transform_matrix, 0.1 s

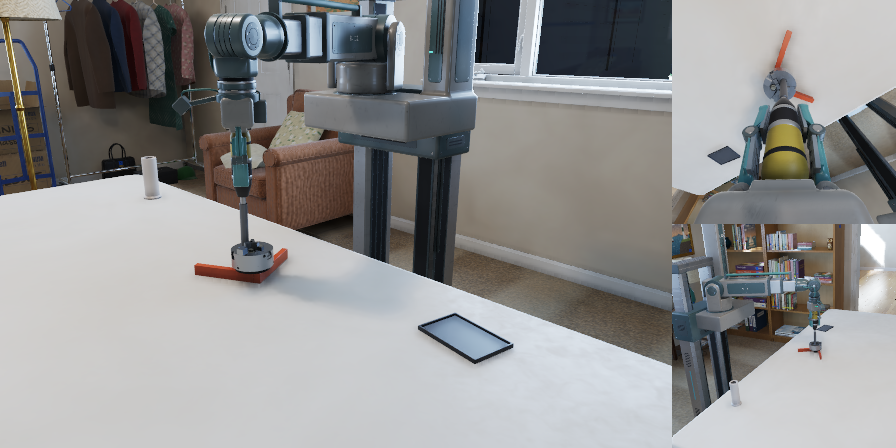R 572 197 190, -1 -1 -100, -61 -79 1, 34. Base. Camera 1104 983 405, -66 -68 -31, -72 69 0
matrix: 0.790 -0.613 -0.007 0.572 -0.613 -0.790 -0.009 0.197 0.000 0.012 -1.000 0.190; gripper: 0.034
base: 0.000 0.000 0.000

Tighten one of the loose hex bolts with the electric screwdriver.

matrix: 0.790 -0.613 -0.012 0.572 -0.613 -0.790 -0.006 0.197 -0.006 0.012 -1.000 0.199; gripper: 0.020
